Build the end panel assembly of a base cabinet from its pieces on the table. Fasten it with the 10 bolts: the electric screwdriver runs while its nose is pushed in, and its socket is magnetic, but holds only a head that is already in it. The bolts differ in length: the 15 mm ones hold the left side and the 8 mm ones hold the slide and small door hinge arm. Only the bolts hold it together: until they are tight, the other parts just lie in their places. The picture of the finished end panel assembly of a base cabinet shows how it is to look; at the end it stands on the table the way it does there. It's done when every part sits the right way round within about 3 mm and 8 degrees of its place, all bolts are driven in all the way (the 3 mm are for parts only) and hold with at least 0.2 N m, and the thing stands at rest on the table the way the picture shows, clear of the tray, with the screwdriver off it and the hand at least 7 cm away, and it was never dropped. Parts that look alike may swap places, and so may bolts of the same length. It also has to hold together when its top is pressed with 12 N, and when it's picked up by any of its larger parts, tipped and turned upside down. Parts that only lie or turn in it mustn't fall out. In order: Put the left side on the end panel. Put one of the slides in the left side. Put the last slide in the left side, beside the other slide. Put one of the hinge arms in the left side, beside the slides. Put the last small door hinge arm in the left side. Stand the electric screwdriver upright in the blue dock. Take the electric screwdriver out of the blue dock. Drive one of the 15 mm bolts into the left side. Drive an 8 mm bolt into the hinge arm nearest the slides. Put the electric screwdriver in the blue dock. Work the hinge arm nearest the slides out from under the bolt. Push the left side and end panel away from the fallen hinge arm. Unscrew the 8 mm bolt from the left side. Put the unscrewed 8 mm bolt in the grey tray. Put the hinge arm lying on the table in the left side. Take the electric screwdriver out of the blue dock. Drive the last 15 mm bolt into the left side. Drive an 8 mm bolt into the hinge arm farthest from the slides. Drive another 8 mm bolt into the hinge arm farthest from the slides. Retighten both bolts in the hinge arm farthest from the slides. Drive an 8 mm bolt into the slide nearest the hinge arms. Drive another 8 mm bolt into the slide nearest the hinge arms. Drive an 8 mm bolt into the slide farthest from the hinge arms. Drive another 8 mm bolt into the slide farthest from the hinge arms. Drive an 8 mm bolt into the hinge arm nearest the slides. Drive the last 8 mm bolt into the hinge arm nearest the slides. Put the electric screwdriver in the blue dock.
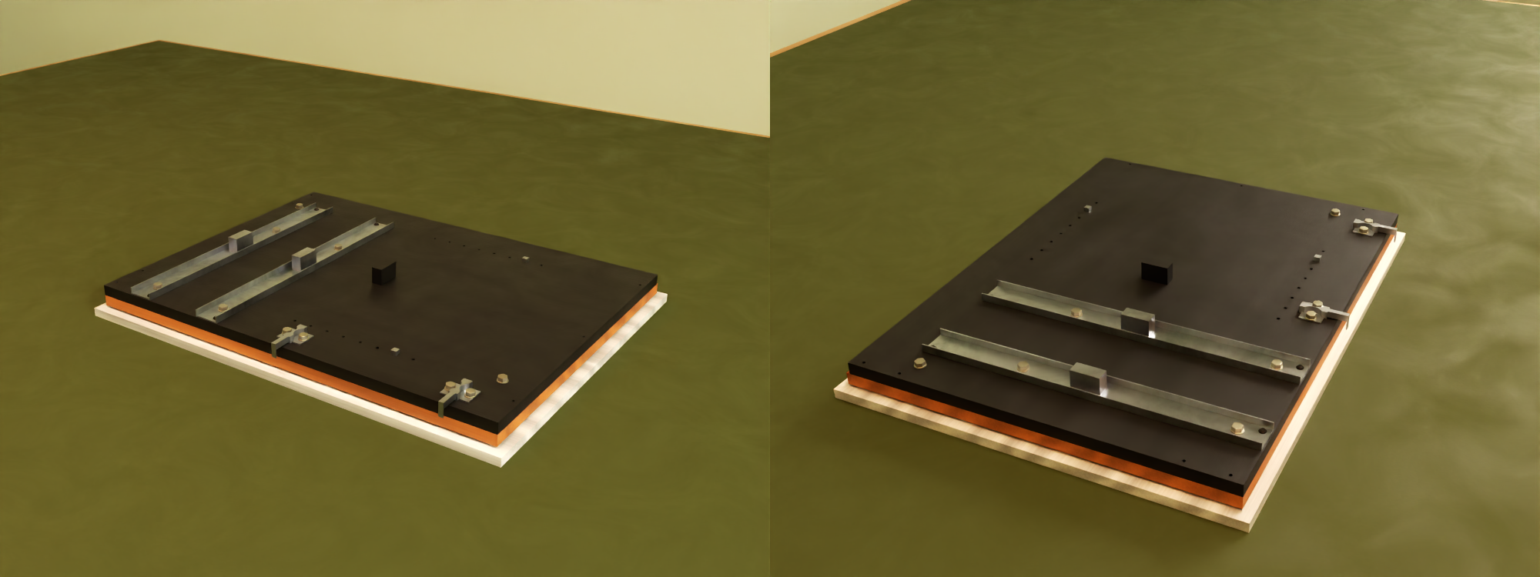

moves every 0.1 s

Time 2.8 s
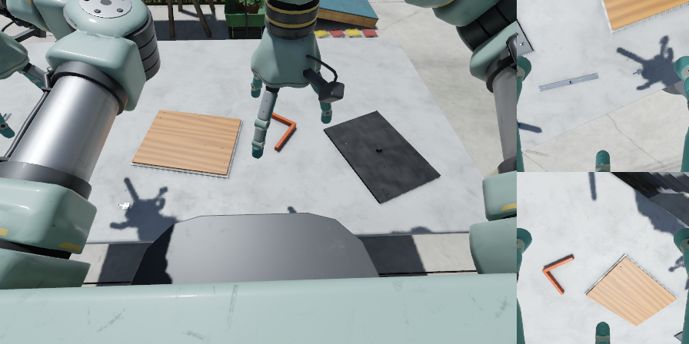C558 R512571323500600499400500498142t500418647i571541647m429541647e579529325 L389582344500600501600500502142t500582647i571459647m429459647e455539327 E498559

R501499499 L501499499
hold
hold
hold
hold
L500498498
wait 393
R501500499500499500500t500502501i498499501m502499501
R505501500500497500500t500512504i485491505m515491505
R510505503500493500500t500522505i471483506m529483506
R519510508500488500500t500535504i454474502m546474502
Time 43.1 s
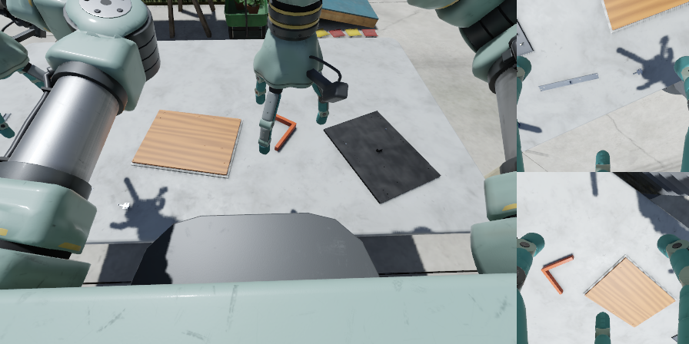C558 R513572324500600499400500494109t500434651i553530652m447530652e580529325 L389582344500600501600500502142t500582647i571459647m429459647e455539327 E498559

R529516514500482500500t500528501
R539523518500476500500t500528496i465480490m535480490
R548528521500471500500t500481495i523513495m477513495
R554532524500467500500i536521497m464521497
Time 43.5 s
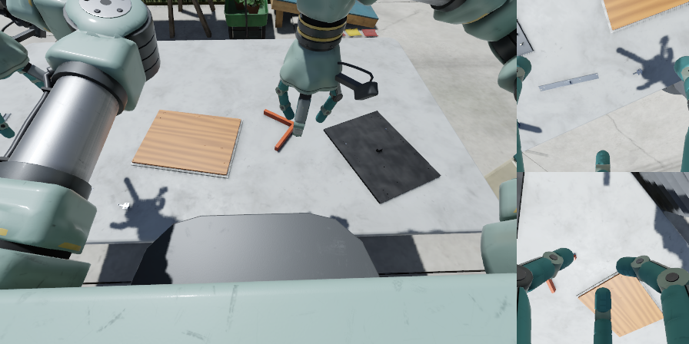C558 R524579329500600499405500470063t500450650i530517649m470517649e590532322 L389582344500600501600500502142t500582647i571459647m429459647e455539327 E498559

R557534526500465500500t500479497i534519499m466519499
R558534527501464500500t500493498i517510498m483510498
R558534528501464500500t500503499i502501498m498501498 L500499499
R558534529501464500500
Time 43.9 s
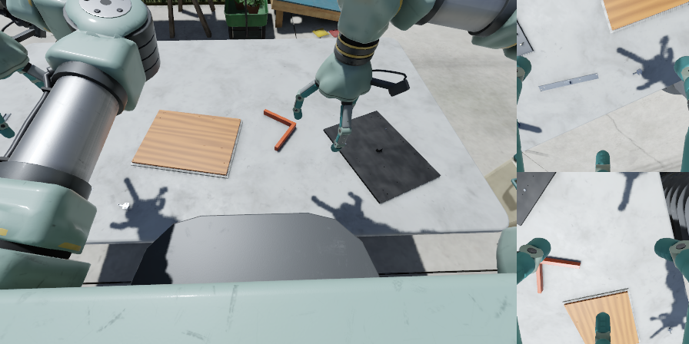C558 R541589338500600499422500437110t500437647i554531647m446531647e605536314 L389582344500600501600500502142t500582647i571459647m429459647e455539327 E498559

R557534530501463500500t500505500i497498500m503498500
R557534530500463500500t500505500
R556533529500463500500t500513500i487492501m513492501
R557533528500464500500t500525498i470483497m530483497
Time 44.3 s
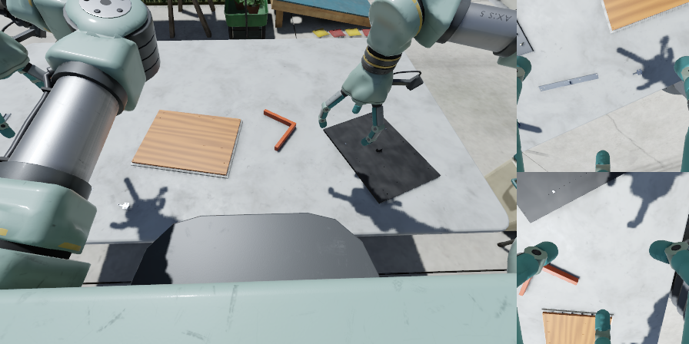C558 R558600347500600499451499413093t500446647i547527647m453527647e615539307 L389582345500600501600500502142t500582647i571459647m429459647e455539327 E498559

R558533527501464500500t500526497i468482495m532482495
R559533527501463500500t500533490i461478484m539478484
R559533527501463500500t500493501i510506501m490506501
R559534527501463499500t500482503i522513504m478513504
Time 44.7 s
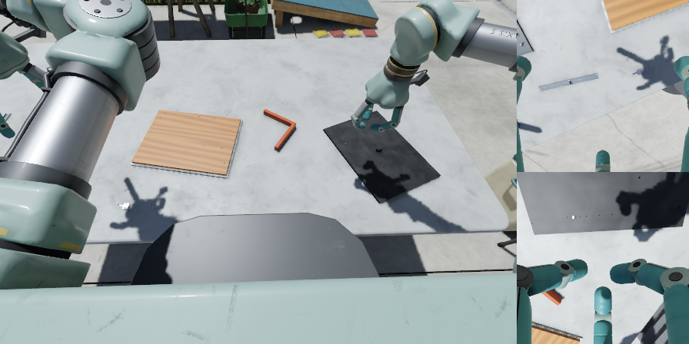C558 R576610356499600499487499401037t500468644i521512642m479512642e621543302 L389582344500600501600500502142t500582647i571459647m429459647e455539327 E498559

R558535527501464499500t500486502i513507494m487507494
R555536525501465499500t500501495i506504497m494504497
R551537523501468500500t500496500i507504502m493504502
R543538520501473500500t500493503
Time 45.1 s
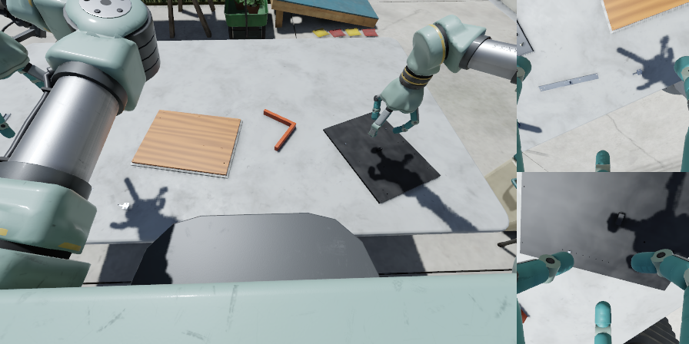C558 R592622364499600499522499403069t500457644i537521643m463521643e622547301 L389582344500600501600500502142t500582647i571459647m429459647e455539327 E498559

R533538516501479500500t500492504
R522535511501485500500
R512530506
R505524502
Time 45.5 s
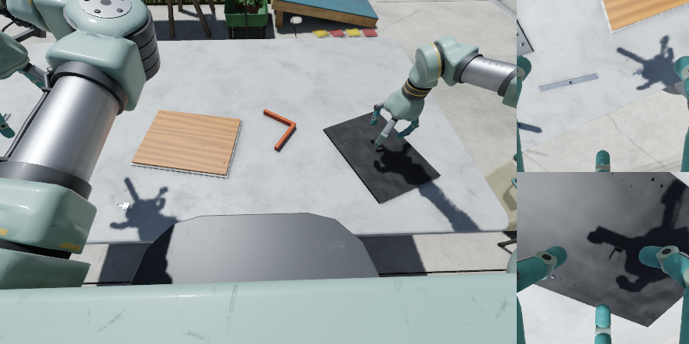C558 R600633367499600499537499407080t500452647i541524646m459524646e620553302 L389582344500600501600500502142t500582647i571459647m429459647e455539327 E498559

R501516500501498499500
R500509499
hold
hold
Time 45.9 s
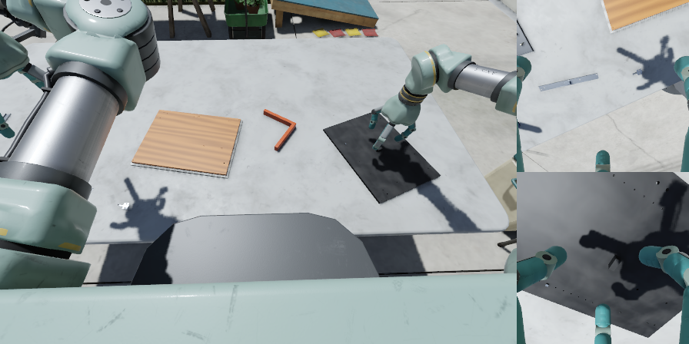C558 R600636367500600500539500408080t500452647i541524646m459524646e620555302 L389582344500600501600500502142t500582647i571459647m429459647e455539327 E498559

hold
hold
R499498499
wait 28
Rt500502500i499499500m501499500
R499499498t500505499i496497499m504497499
R500501497t500507497i494497497m506497497
R501505495t500510492i490494490m510494490
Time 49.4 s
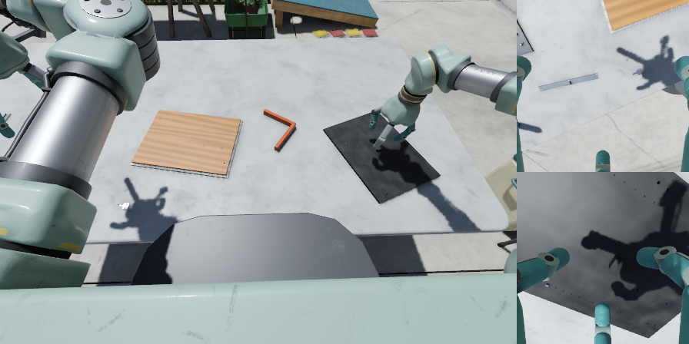C558 R600636367500600500539500408075t500455646i540523646m460523646e620555302 L389582344500600501600500502142t500582647i571459647m429459647e455539327 E498559

R502509494t500511488i488493487m512493487
R503512492t500511489i490494490m510494490
R503514491t500509494i491495495m509495495
R503515491i497498498m503498498
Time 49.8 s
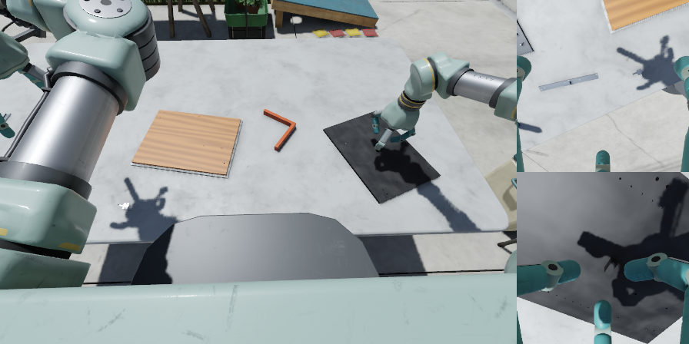C558 R601640365500600500539500408044t500470633i526515633m474515633e621557301 L389582344500600501600500502142t500582647i571459647m429459647e455539327 E498559

R503515492t500503499i495497499m505497499
R502515493t500502499
R501515495t500497501i498499499m502499499
R500513497t500505497i489494495m511494495
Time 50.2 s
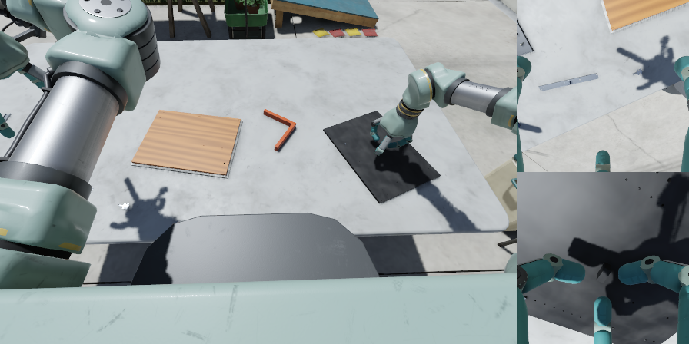C558 R602645364500600500539500408035t500473633i522512632m478512632e621560300 L389582344500600501600500502142t500582647i571459647m429459647e455539327 E498559

R499510498t500511493i483490489m517490489
R499506499t500514492i482490488m518490488
Rt500499502i507504504m493504504
R499500499
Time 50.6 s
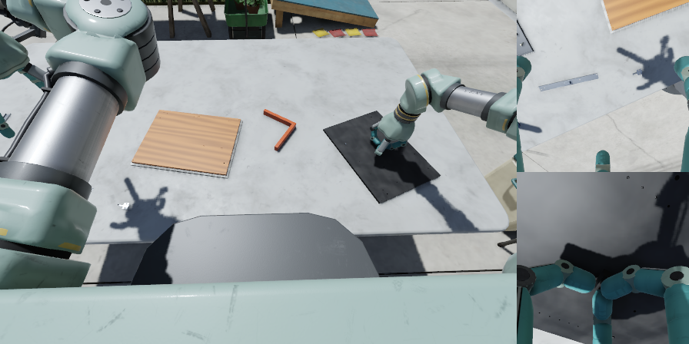C558 R602648363500600500539500408006t500483626i507503623m493504624e621561301 L389582344500600501600500502142t500582647i571459647m429459647e455539327 E498559

hold
hold
hold
hold
hold
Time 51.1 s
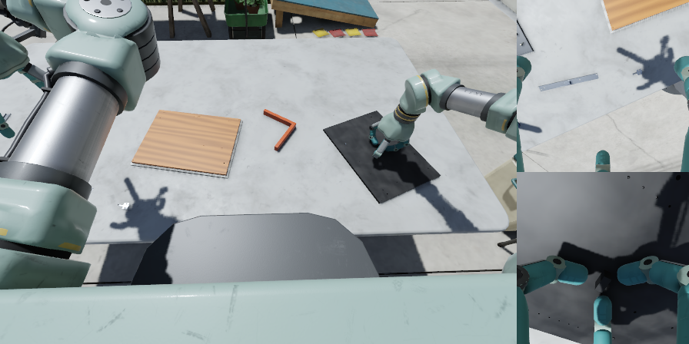C558 R602649363500600500539500408032t500476632i521512632m479512632e621561301 L389582344500600501600500502142t500582647i571459647m429459647e455539327 E498559

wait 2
R499500499
R499501499
R500503499
hold
R500501499
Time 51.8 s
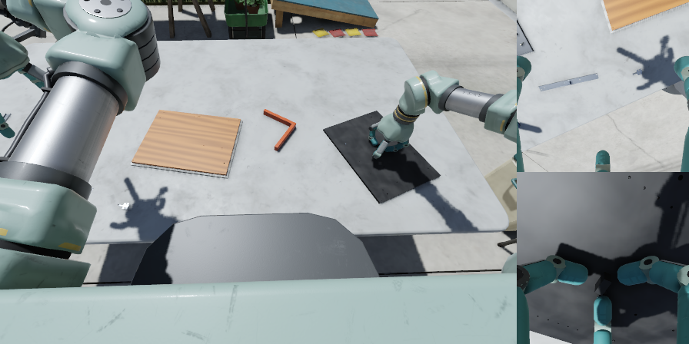C558 R602649364500600500539500408032t500476632i521512632m479512632e620562301 L389582344500600501600500502142t500582647i571459647m429459647e455539327 E498559

hold
hold
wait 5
Rt500506500i496498500m504498500
hold
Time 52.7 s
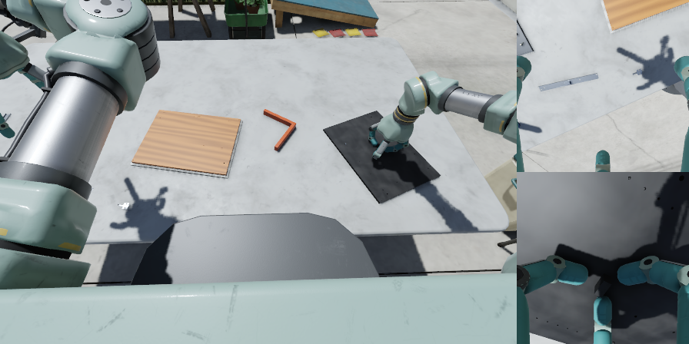C558 R602650364500600500539500408031t500477632i520512632m480512632e620562301 L389582344500600501600500502142t500582647i571459647m429459647e455539327 E498559

Rm504498500
Rt500504500i496498500m504498500
Ri496498500m504498500
Rt500503500i496498500m504498500
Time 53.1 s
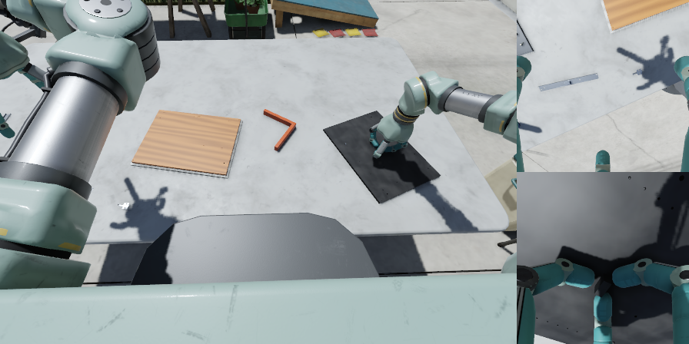C558 R602650364500600500539500408020t500483633i516509632m484509632e620562301 L389582344500600501600500502142t500582647i571459647m429459647e455539327 E498559

Rt500503500i496498500m502499500
Rt500504500i496497500m499500500
Rt500504500i501500500
Rt500504500i501500500
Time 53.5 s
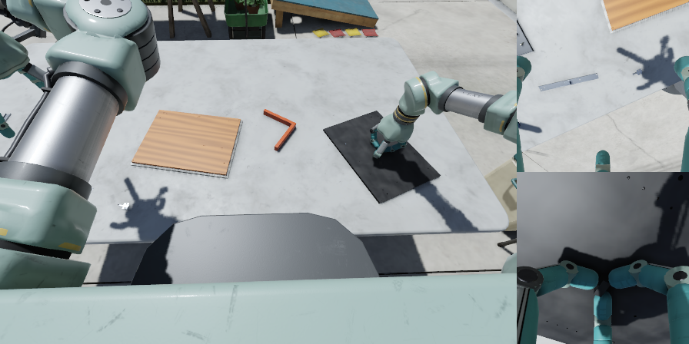C558 R602650364500600500539500408015t500487633i513508633m484509633e620562301 L389582344500600501600500502142t500582647i571459647m429459647e455539327 E498559

Rt500504500
Rt500504500
Rt500500499i499500500m501500500
Rt500501499i496498498m504498498
Rt500503497i493496496m507496496
Ri493496495
Rt500504497m506496496
Ri494497496
